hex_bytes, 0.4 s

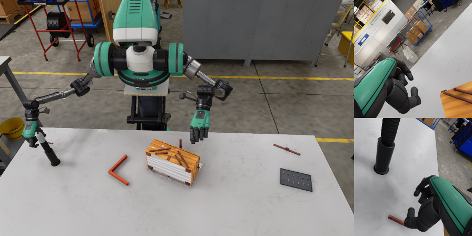R -772 1007 865, 14 99 -2, -22 1 -98, 17, tips 17 24 106, 17 69 108, 7 44 74, -10 40 66, -22 39 59. L 70 762 655, -1 93 -36, 30 35 89, 8, tips 17 -30 106, 18 -63 108, 6 -44 74, -10 -40 66, -22 -39 60. Base. Camera 1053, -1 69 73, 100 1 0

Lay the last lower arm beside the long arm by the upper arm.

7D17EA94B800800800D1E800800800800800800800800800800800800800800800800800800800800800EA5800800800800800800800800800800800800800800800800800800
